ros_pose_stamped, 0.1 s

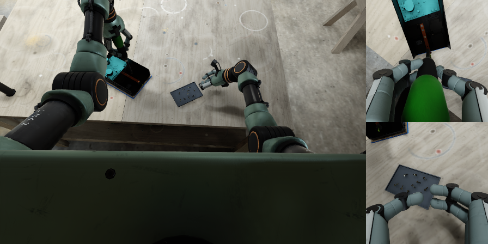R 607 -89 93, 31 60 -74, 80 -59 -14, 9, tips 0 -14 129, 12 12 131, -12 12 131. L 644 259 257, -1 2 -100, 64 -77 -2, 20, tips 0 21 145, 12 -14 146, -12 -17 146. Base. Camera 112 1 830, 36 0 -93, 1 -100 0
right_pose: {position: {x: 0.6068, y: -0.0888, z: 0.0933}, orientation: {x: -0.843, y: -0.397, z: -0.288, w: 0.220}}
right_gripper: {position: 0.0087}
right_thumb: {thumb_x: 0.0000, thumb_y: -0.0135, thumb_z: 0.1292}
right_index: {index_x: 0.0115, index_y: 0.0123, index_z: 0.1307}
right_middle: {middle_x: -0.0115, middle_y: 0.0123, middle_z: 0.1305}
left_pose: {position: {x: 0.6441, y: 0.2590, z: 0.2568}, orientation: {x: -0.940, y: -0.341, z: 0.002, w: 0.010}}
left_gripper: {position: 0.0198}
left_thumb: {thumb_x: 0.0000, thumb_y: 0.0213, thumb_z: 0.1447}
left_index: {index_x: 0.0115, index_y: -0.0142, index_z: 0.1458}
left_middle: {middle_x: -0.0115, middle_y: -0.0168, middle_z: 0.1460}
base: {forward: 0.0000, left: 0.0000, turn_left: 0.000}

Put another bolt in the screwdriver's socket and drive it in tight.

right_pose: {position: {x: 0.6066, y: -0.0888, z: 0.0934}, orientation: {x: -0.843, y: -0.397, z: -0.288, w: 0.220}}
right_gripper: {position: 0.0086}
right_thumb: {thumb_x: 0.0000, thumb_y: -0.0137, thumb_z: 0.1293}
right_index: {index_x: 0.0115, index_y: 0.0124, index_z: 0.1306}
right_middle: {middle_x: -0.0115, middle_y: 0.0115, middle_z: 0.1305}
left_pose: {position: {x: 0.6440, y: 0.2590, z: 0.2580}, orientation: {x: -0.940, y: -0.341, z: 0.002, w: 0.010}}
left_gripper: {position: 0.0052}
left_thumb: {thumb_x: 0.0000, thumb_y: -0.0095, thumb_z: 0.1294}
left_index: {index_x: 0.0115, index_y: 0.0088, index_z: 0.1348}
left_middle: {middle_x: -0.0115, middle_y: 0.0111, middle_z: 0.1320}
